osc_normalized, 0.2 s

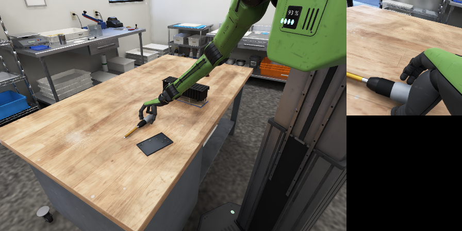R 291 -586 21, 38 15 -91, 54 -84 9, 52, tips 15 14 124, 23 80 125, 6 80 125, -10 40 66. Base. Camera 519 272 606, -35 -77 -54, -91 41 0

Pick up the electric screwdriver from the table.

[0.000, 0.000, 0.000, 0.000, 0.000, 0.000, 0.13, -0.001, 0.033, 0.000, 0.000, -0.032, 0.000, 0.000, -0.032, 0.000, 0.000, 0.000, 0.000, 0.000, 0.000, 0.000]
